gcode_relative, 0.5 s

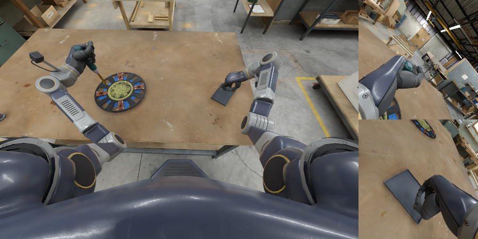R 571 -290 780, 0 0 -100, 27 96 0, 0, tips 18 41 106, 19 53 108, 6 45 63, -10 43 56, -22 42 51. L 599 351 1020, 51 -86 -5, -86 -51 -12, 0, tips 34 -65 102, 20 -41 65, 5 -40 66, -9 -34 61, -22 -33 58. Base. Head 0 64. Camera 96 1 1350, 44 0 -90, 0 -100 0

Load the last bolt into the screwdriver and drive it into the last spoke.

T1 G91 G1 X-0.1 Y2.7 Z6.7 A-0.3 B-0.2 C-1.3 S0.0
T2 G91 G1 X-1.5 Y-7.2 Z1.1 A0.2 B-0.1 C-0.8 S0.0
